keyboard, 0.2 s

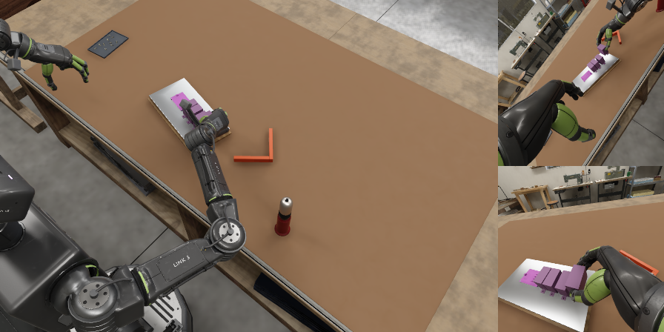R -143 996 829, -40 72 57, 81 -1 58, 47, tips 15 14 124, 23 75 125, 6 76 125, -10 43 56, -22 42 51. L -538 832 838, 0 100 -1, -90 0 -43, 75, tips 15 -2 125, 24 -92 126, 7 -92 125, -10 -40 66, -21 -39 59. Base. Camera 1863, 0 84 54, 100 0 0

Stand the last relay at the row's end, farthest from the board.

R> a1 f17 w3 x15 thumb 1 0 -1
